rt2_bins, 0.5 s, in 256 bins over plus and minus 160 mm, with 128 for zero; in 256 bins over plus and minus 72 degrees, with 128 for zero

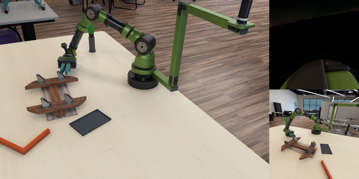R 379 -168 65, 42 90 -4, -91 42 -3, 13. Camera 602 977 674, -42 -74 -54, -88 47 3

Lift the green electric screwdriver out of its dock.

0 103 90 165 104 123 121 111
